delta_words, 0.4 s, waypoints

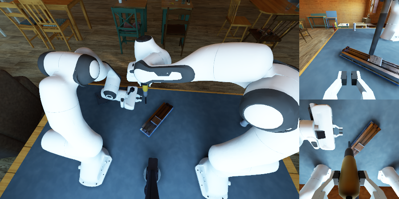R -26 565 524, -1 100 -1, 100 1 -5, 35. L -71 785 578, 98 15 -9, -9 0 -100, 9. Camera 904, 0 81 59, 100 0 0

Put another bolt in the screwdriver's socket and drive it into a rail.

R right 27 down 48 near 128 tipaway 0 close 35 L right 0 tipaway 0 open 1
